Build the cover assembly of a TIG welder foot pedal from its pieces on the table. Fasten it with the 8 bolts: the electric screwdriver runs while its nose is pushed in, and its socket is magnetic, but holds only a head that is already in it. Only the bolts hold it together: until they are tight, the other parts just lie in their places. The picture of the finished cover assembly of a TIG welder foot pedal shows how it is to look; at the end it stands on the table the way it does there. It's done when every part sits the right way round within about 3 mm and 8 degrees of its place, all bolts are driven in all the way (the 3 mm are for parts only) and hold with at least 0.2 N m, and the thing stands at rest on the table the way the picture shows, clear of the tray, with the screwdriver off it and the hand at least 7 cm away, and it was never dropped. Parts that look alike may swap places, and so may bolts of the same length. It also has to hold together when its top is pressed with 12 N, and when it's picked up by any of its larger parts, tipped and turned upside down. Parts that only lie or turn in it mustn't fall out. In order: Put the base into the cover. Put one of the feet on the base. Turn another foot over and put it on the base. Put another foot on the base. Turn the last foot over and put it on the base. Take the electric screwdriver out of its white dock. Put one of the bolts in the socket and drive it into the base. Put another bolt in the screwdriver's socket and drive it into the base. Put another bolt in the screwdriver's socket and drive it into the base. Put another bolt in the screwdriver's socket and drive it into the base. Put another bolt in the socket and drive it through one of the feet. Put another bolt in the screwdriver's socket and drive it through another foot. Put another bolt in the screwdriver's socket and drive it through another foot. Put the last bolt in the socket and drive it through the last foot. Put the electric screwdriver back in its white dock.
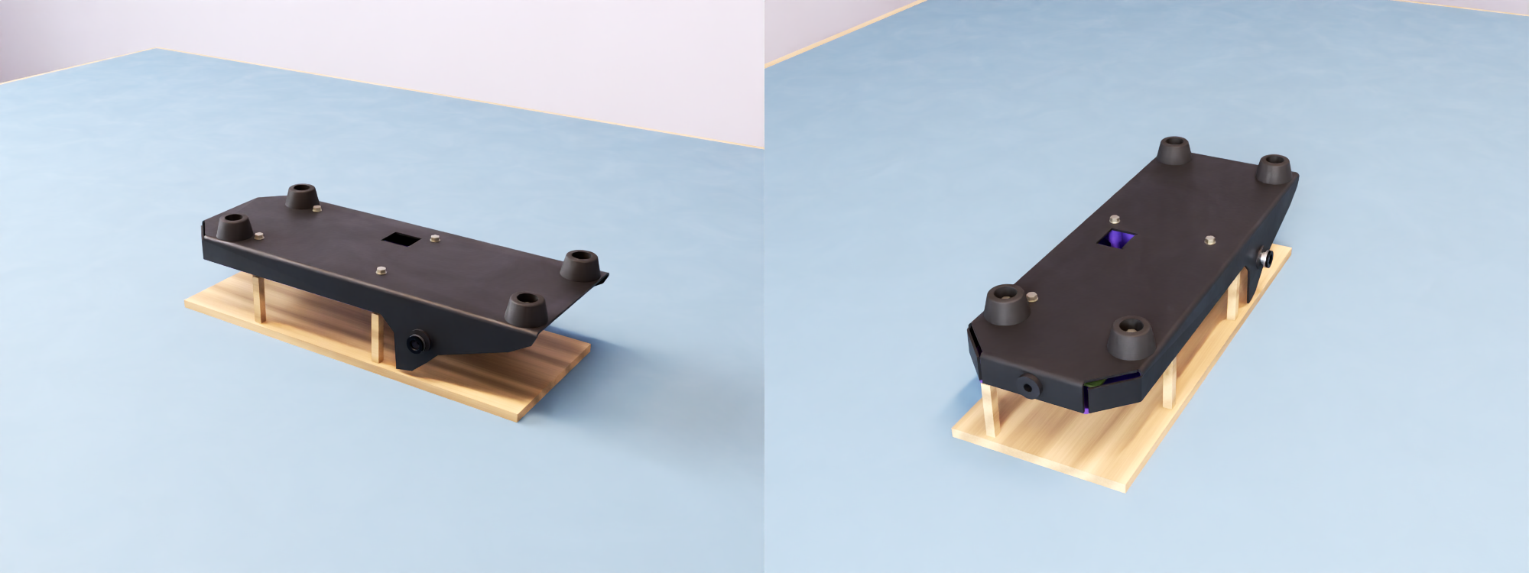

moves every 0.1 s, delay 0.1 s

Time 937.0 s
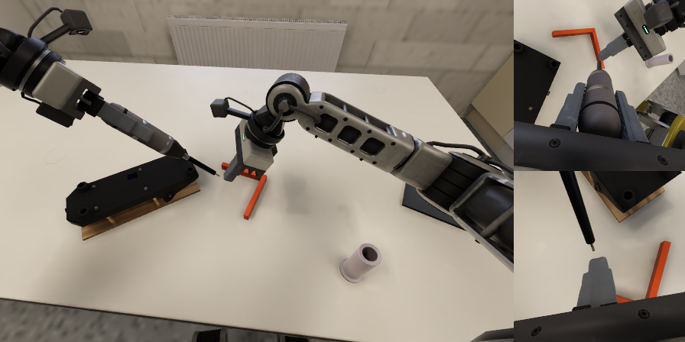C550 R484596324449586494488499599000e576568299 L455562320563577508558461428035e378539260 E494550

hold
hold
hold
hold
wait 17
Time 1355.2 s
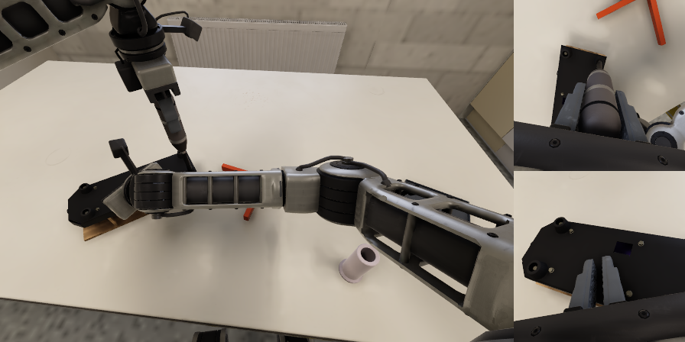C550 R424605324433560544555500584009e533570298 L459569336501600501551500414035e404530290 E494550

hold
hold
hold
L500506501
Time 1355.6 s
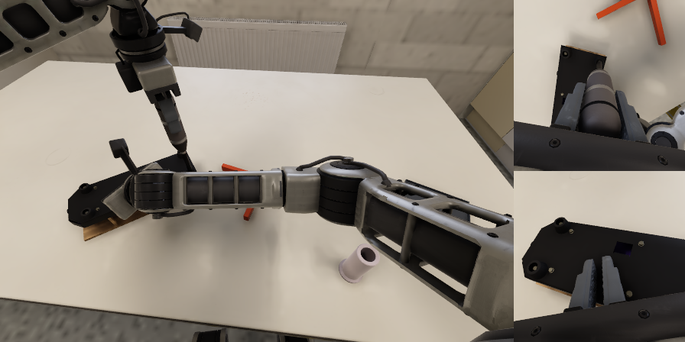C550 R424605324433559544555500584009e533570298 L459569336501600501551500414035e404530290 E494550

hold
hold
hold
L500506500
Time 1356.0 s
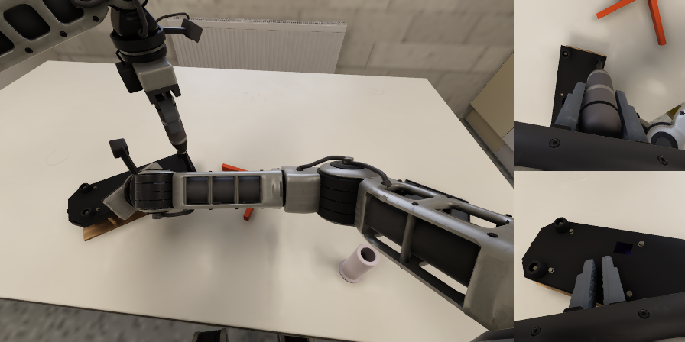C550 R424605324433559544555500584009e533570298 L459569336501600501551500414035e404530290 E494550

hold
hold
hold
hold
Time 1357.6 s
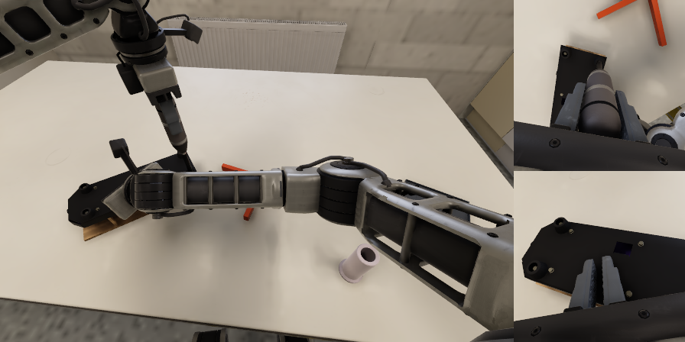C550 R424605324433559544555500584009e533570298 L459570336501600501552501414035e404530290 E494550

hold
hold
hold
hold
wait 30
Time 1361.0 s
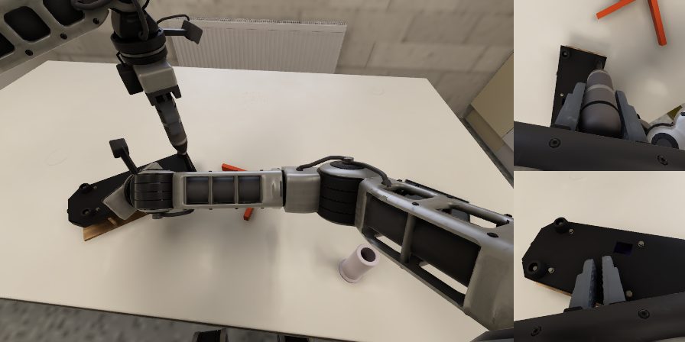C550 R424605324433560544555500584009e533570298 L459570336501600501551501414035e404530290 E494550

hold
hold
hold
hold
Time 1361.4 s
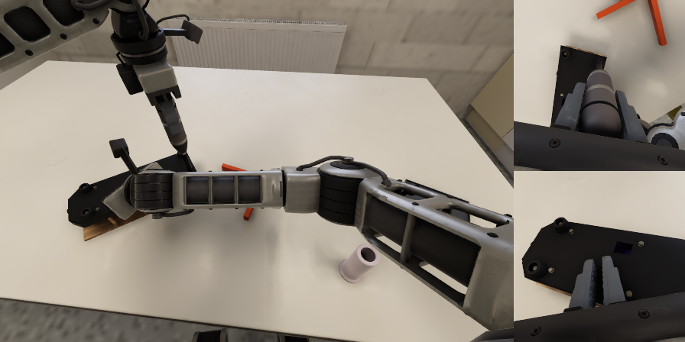C550 R424605324433560544555500584009e533570298 L459570336501600501551501414035e404530290 E494550

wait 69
L500503501
L500499501
L500496501
L500493501
L500489501e499490499
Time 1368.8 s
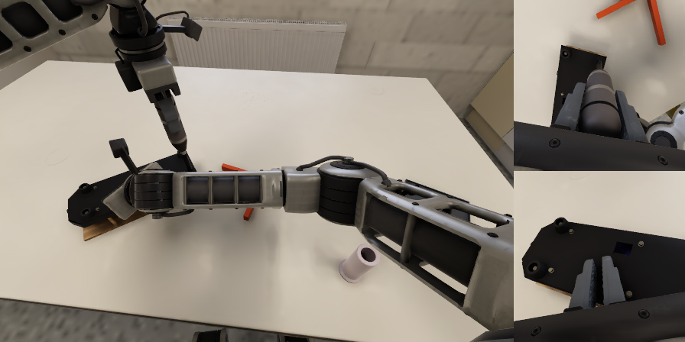C550 R424605323433559544555500584009e533570297 L459568335501600501551500414035e404529290 E494550

R502508499 L500486500500500499500
R503505492 L499491500
R503501484
R504497479
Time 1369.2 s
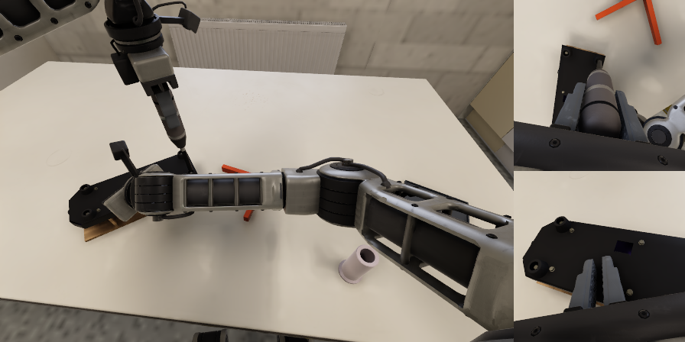C550 R425606321433560544555500583009e533571297 L459565335502600501551500414035e404527290 E494550

R504493476e502500503
R512490478e508493510 Le500496500
R522490481e517488514
R536490488
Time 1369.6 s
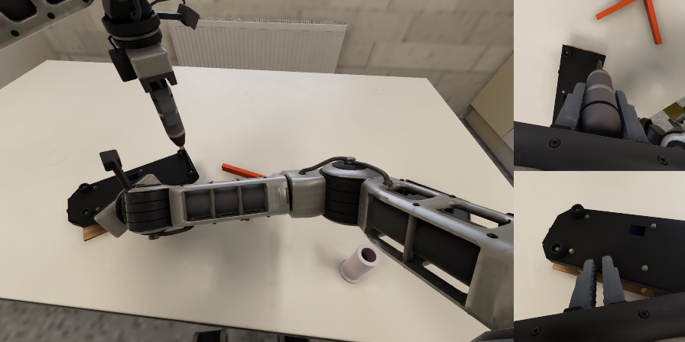C550 R429602312434561544555499583009e537568300 L459564335502600501551500414035e404525289 E494550

R546492497e543494511
R551493507
R551493513
R550494516
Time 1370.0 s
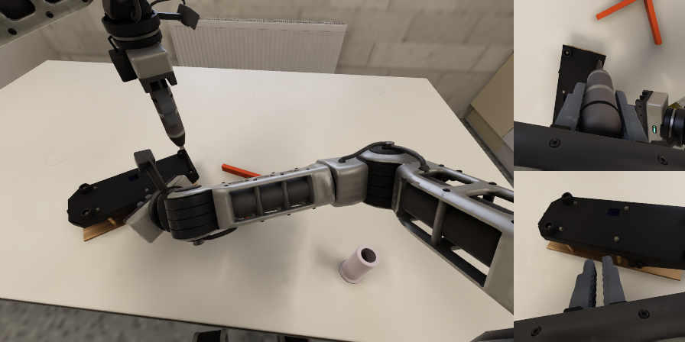C550 R448599311434561544555499583009e557566303 L459565335502600501551500414035e404526289 E494550

R549494519e552486501
R548495521
R547496522
R547495522e549479490
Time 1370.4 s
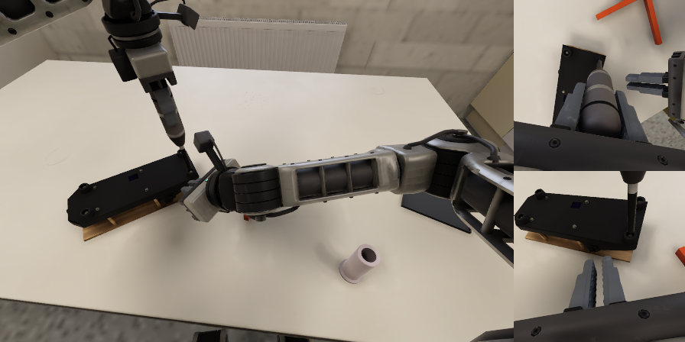C550 R471596321434561544555499583009e579560302 L459564335502600501551500414035e404526289 E494550

R547495523 L501497500
R546495524 L502490499
R546496525 L506481497e504485501
R545496526 L516478491e507479502
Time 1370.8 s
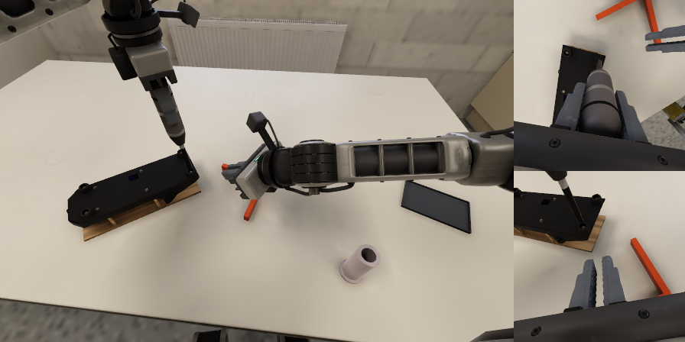C550 R489594329434561544555499583009e598550295 L460562335502600501551500414035e405523290 E494550

R545497526 L527480484
R545496527 L536485479e516482506
R545496528 L540489476e519480506
R544496528 L542493475
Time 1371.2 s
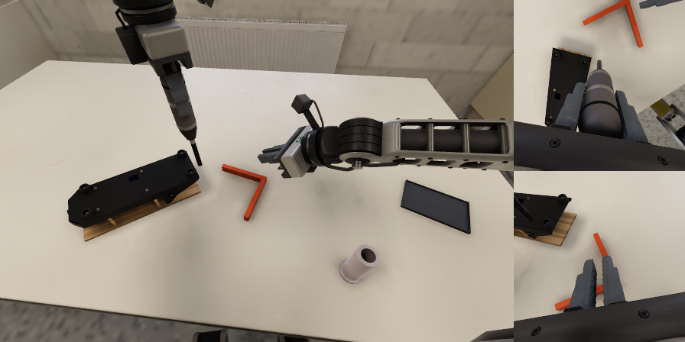C550 R510592342434561544555500583009e609540288 L474555327502600501551500414035e412515292 E494550

R543496528e512473490 L542495476
R540496526 L543496477
R536495524 L542496477
R527497516 L538497478
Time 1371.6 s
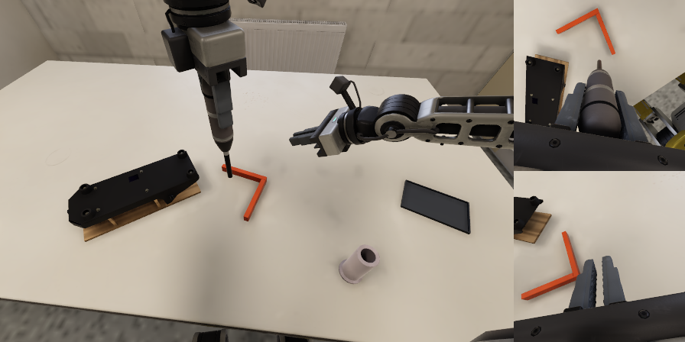C550 R527591354434561544555499583009e614532284 L492553317502600501551500414035e423512296 E494550

R518497510 L533496480
R509499505 L525496485
L516496490
L508497495
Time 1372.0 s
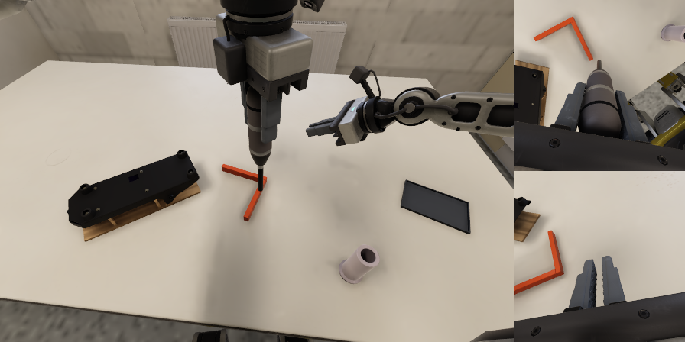C550 R532590356434561544555500583009e615534282 L503552310502600501551500414035e432510298 E494550

hold
hold
hold
hold
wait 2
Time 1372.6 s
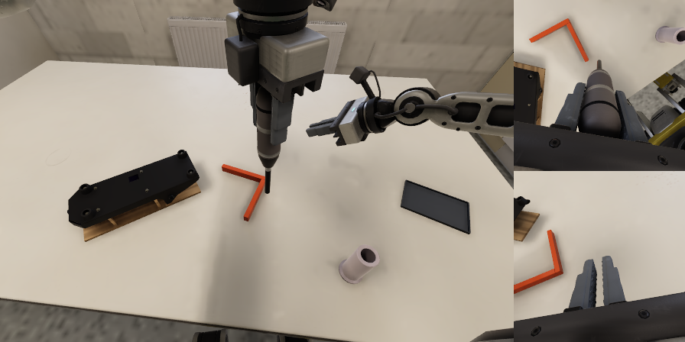C550 R532590356434561544555500583009e615533282 L504552310502600501551500414035e433510298 E494550

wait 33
R502500499 L501499500 B497500494
R508500498500501500500 L505499499500502500500 B489500482
R519499495500504500500 L513498498500504500500 B479501465
R528498491500506500500 L520498496500506500500 B470501450
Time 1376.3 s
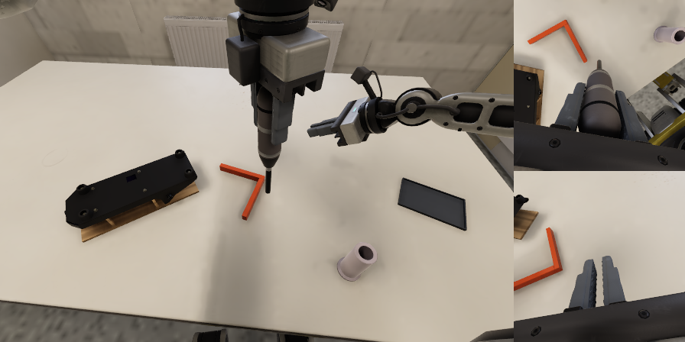C551 R535590356435561545556500583009e618533275 L506552309502600500550499413035e437510297 E494550

R531499490501506500500 L522498496501507500500 B463502439
R528500491501506500500 L519499497501506500500 B459502433
R521500492500504500500 L514498498501504500500 B457503430
R512499495500502500500 L508498499500502500500 B459503432
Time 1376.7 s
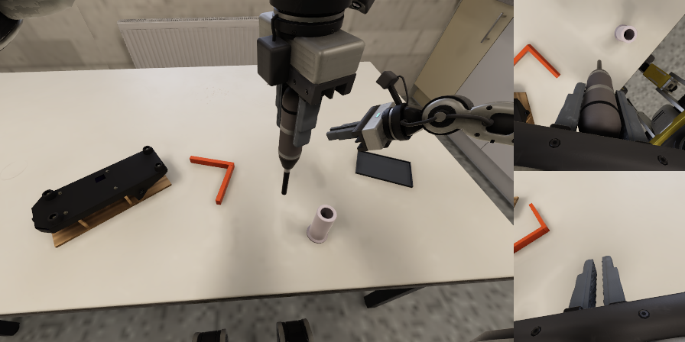C550 R547590352439561551564499577009e622533270 L514552309502600501542500409035e443509298 E494550

R502500499 L501499499 B463502438
R492500503500499500500 L494499501500499500500 B470502448
R483500506500497500500 L488499502500497500500 B478501462
R475500509500495500500 L482499503500495499500 B488501479
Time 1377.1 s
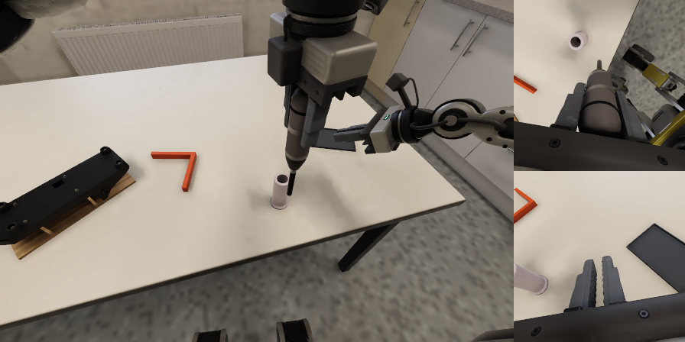C550 R545590353438561550563499578009e621533272 L513552309501600501543500409035e441509299 E494550

R469501510499494500500 L478500503500493499500
R469501510499494500500 L479500504499493500500
R477500506500495500500 L485500502499495500500
R489500502 L493499500
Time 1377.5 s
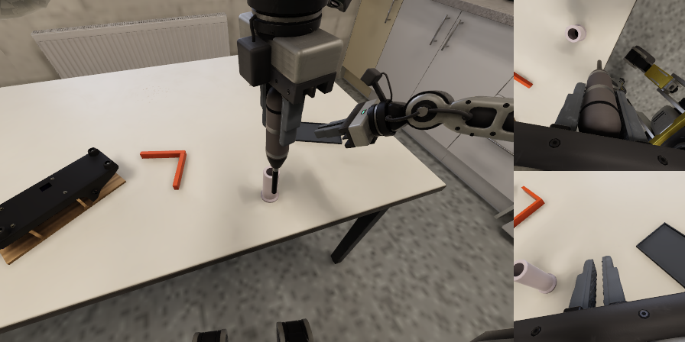C550 R534590356434561544556500583009e616534280 L505552310502600500551499414035e434510297 E494550

R497500501500499500500
hold
R500500500
hold
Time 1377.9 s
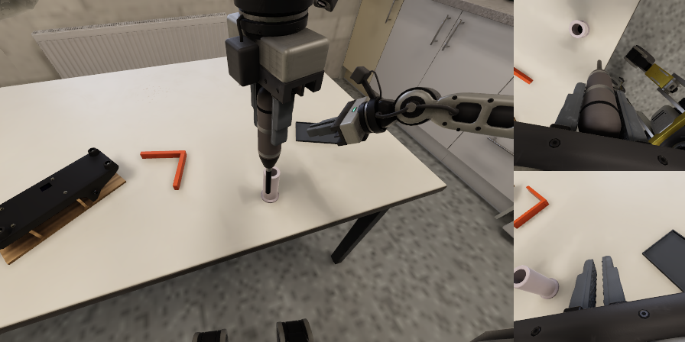C550 R533590356434561544555500584009e615534282 L504552310502600501551499414035e433510298 E494550

hold
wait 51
L500499501
L501499510
L503499520
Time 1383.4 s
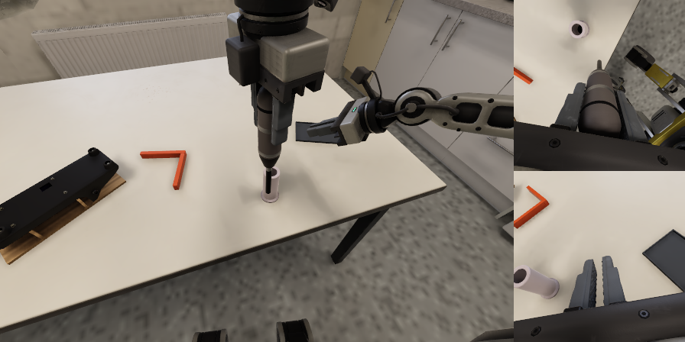C550 R533590356434561544555500583009e615534282 L504552310502600501551499414035e434510298 E494550

L505498531
L506498537
L505500536
L504503529
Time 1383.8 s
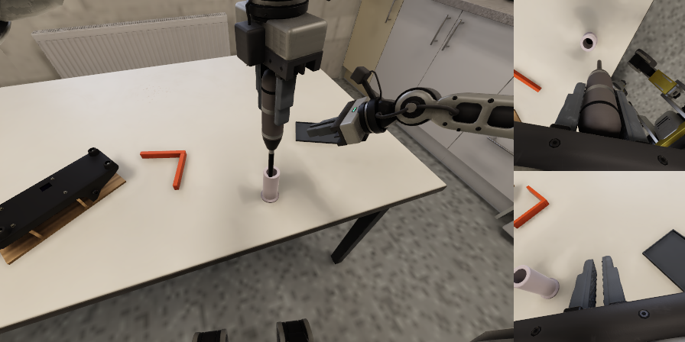C550 R533590356434561544555500583009e615534282 L507552326502600500551499414035e440511299 E494550

L502508518
L501512509
L500513503
L501511500
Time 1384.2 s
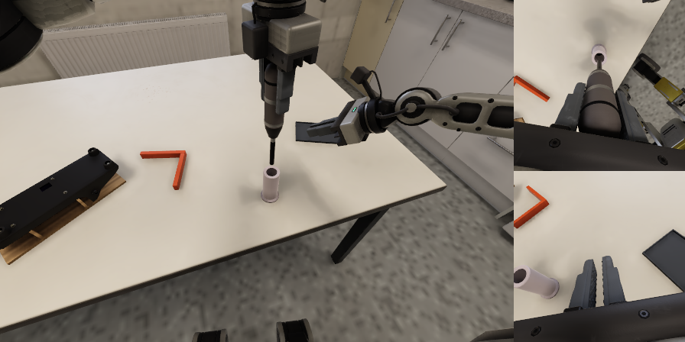C550 R533590356434561544555500583009e615534282 L507556331502600501551499414035e442514299 E494550

L500506500
hold
hold
hold
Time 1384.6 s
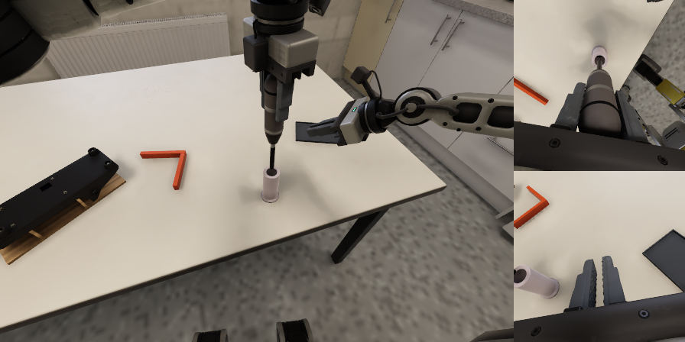C550 R533590356434561544555500583009e615534282 L507559331502600501551499414035e442515300 E494550

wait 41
L501505499
L501513499
L501519499
L501521499
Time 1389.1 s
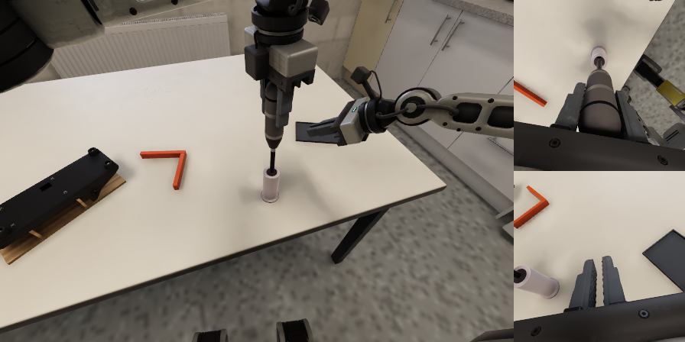C550 R533590356434561544555500583009e615534282 L508565330502600501551499414035e441517300 E494550

L500522499
L500522500
L500522500
L500522500
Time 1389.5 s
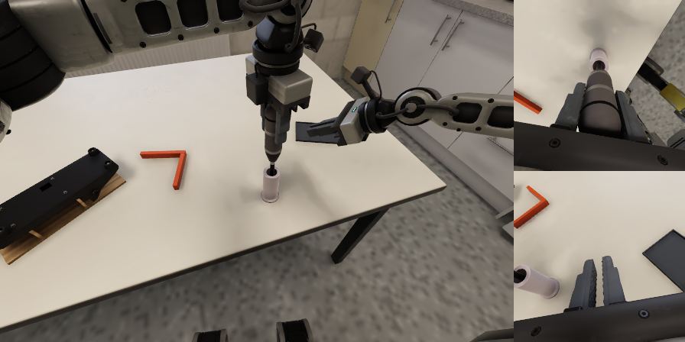C550 R533590356434561544555500583009e615534282 L508574330502600501551500414035e441522301 E494550

L500519500
L500515500
L500511500
L500508500
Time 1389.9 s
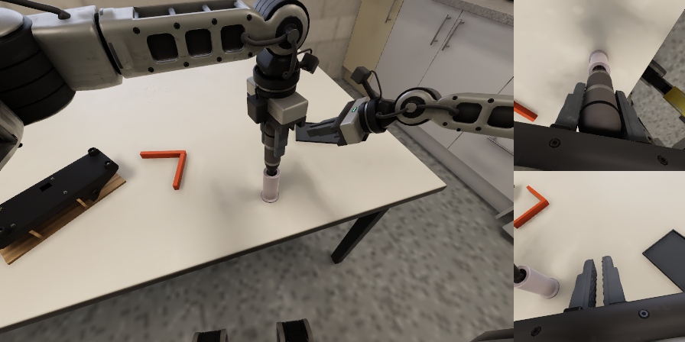C550 R533590356434561544555500583009e615534282 L508582330502600501551499414035e441526301 E494550

L500505500
L500504500
L500504500
L500503500
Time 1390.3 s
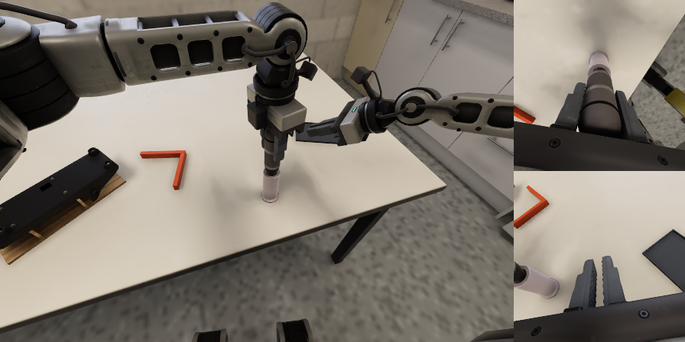C550 R533590356434561544555500583009e615534282 L508584331502600501551499414035e441527301 E494550

L500502500
L500502499
L500503499
hold
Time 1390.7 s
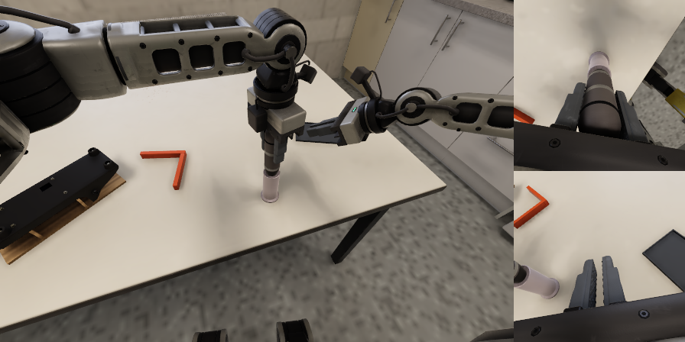C550 R533590356434561544555500583009e615534282 L508585331502600501551500414035e441528301 E494550

L500503500
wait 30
L500504499500500500523
hold
hold
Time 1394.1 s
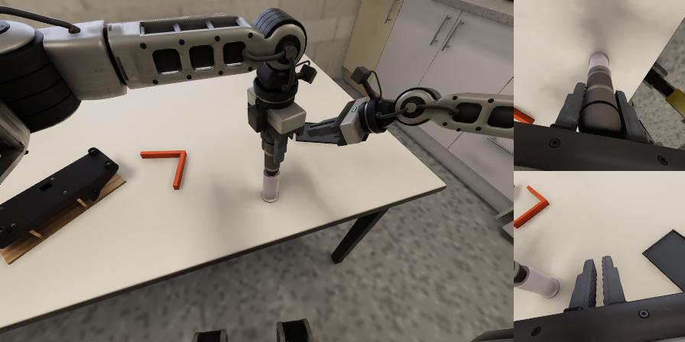C550 R533590356434561544555500583009e615535282 L508585331502600501551500414052e441528301 E494550

hold
L500495500
L500485500
L499473500
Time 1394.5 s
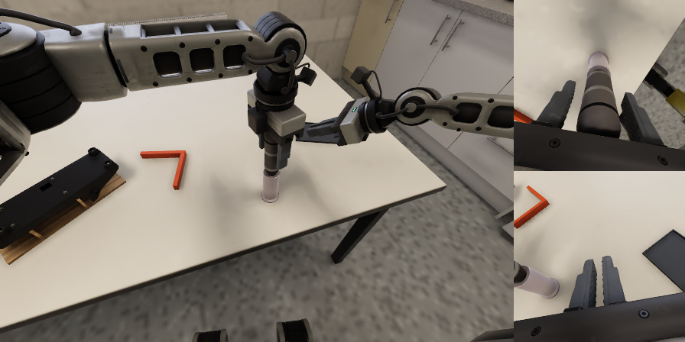C550 R533590356434561544555500583009e615534282 L508584330502600501551500414058e441527301 E494550

L499464500
L500460501
L500462501
L500469500
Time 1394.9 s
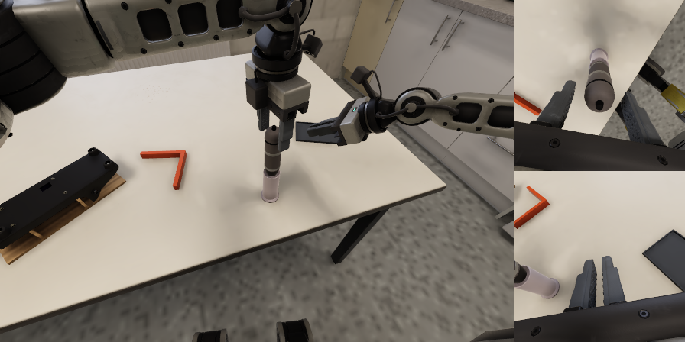C550 R533590356434561544555500583009e615534282 L508569331502600501551500414058e441519300 E494550

L500478500
L500488500
hold
L501499500
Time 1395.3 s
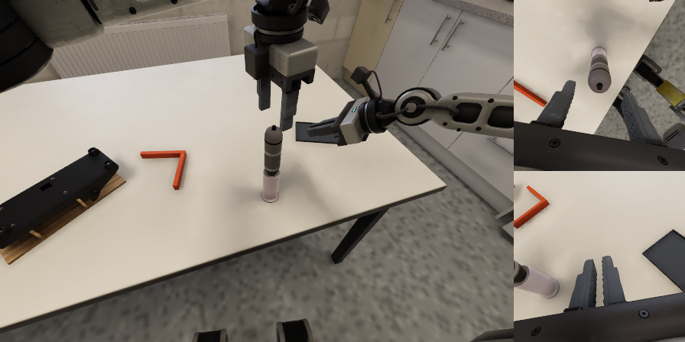C550 R533590356434561544555500583009e615534282 L508561331502600501551500414058e442516300 E494550

hold
L500500500
hold
hold
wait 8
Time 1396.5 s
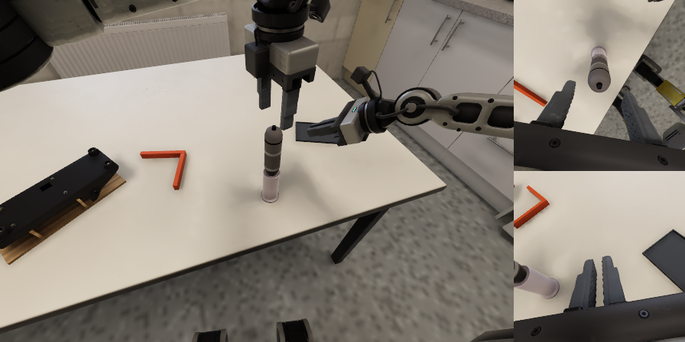C550 R533590356434561544555500583009e615534282 L508561331502600501551500414058e442516300 E494550

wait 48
E505498
E524493
E555484
E589473
E618465
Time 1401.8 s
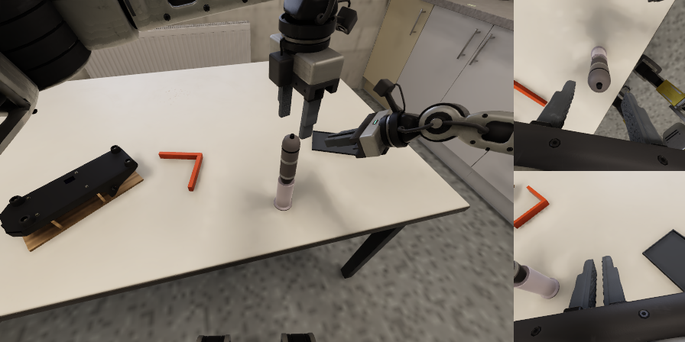C546 R562591344446561558574500568009e624536251 L532562325502600500528500404058e460517311 E508546

E634460
E635460
E621464
E593472
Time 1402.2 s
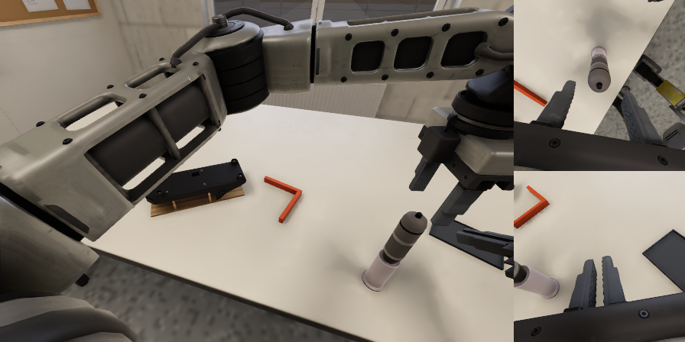C537 R613595292485561578598500519009e617540181 L578566292502600499474500404058e509521318 E540536

E557483
hold
hold
hold
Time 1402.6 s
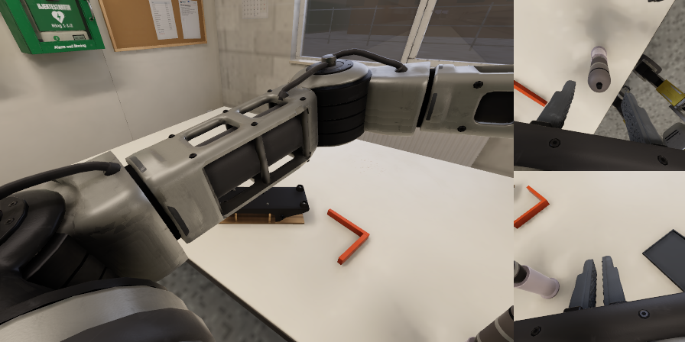C534 R621596275496561579600500505009e610540165 L586567280502600499460500408058e522522316 E548534

hold
hold
hold
hold
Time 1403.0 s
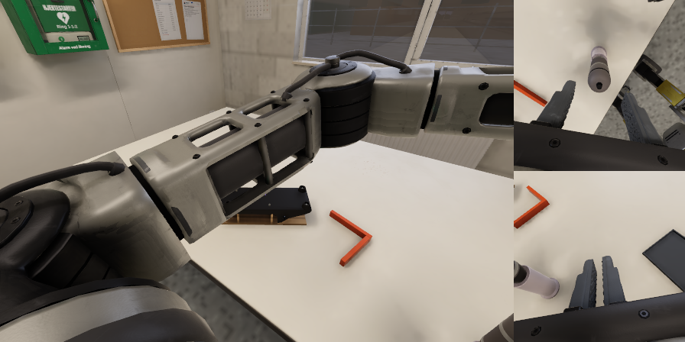C534 R621596275497561579600500505009e610540164 L586567280502600499460500408058e522522315 E548534

hold
hold
hold
hold
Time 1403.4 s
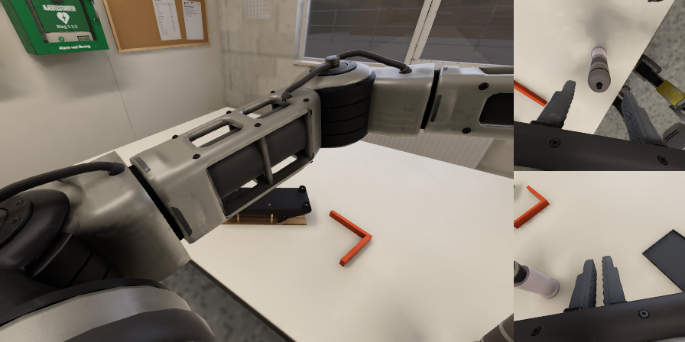C534 R621596275497561579600500505009e610540164 L586567280502600499460500408058e522522315 E548534

done
